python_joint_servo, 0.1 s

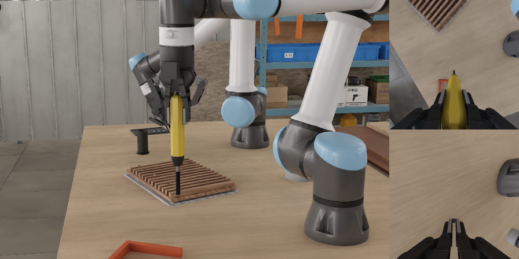R joints -29 0 130 102 90 -100, 364 -439 77, -41 22 -89, -85 27 46, 5. L joints -17 -20 113 93 90 -131, 434 392 300, 0 -1 -100, -91 41 0, 29. Camera 569 1569 539, -14 -96 -23, -99 15 0
right.servo_j([-0.506, -0.007, 2.273, 1.777, 1.579, -1.741])
right.gripper.move(0.005)
left.servo_j([-0.295, -0.345, 1.974, 1.627, 1.568, -2.292])
left.gripper.move(0.029)

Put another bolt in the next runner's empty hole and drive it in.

right.servo_j([-0.344, -0.016, 2.276, 1.763, 1.572, -1.464])
right.gripper.move(0.006)
left.servo_j([-0.312, -0.345, 1.968, 1.621, 1.568, -2.295])
left.gripper.move(0.019)
